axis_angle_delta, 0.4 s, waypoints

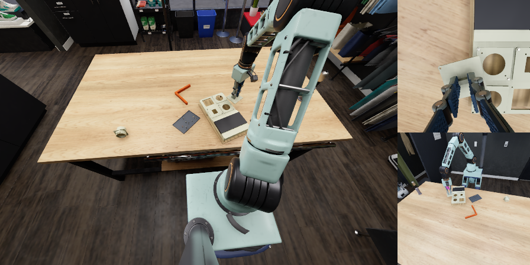R 547 -141 866, 0 0 -100, -58 82 0, 17. Base. Camera -14 128 1428, 50 -5 -87, -9 -100 0

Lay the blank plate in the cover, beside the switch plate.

position: 0.7 10.6 0.0; rotation: 0.00 -0.01 -1.00 10.8; gripper: 1.3
base: 0.0 0.0 0.0
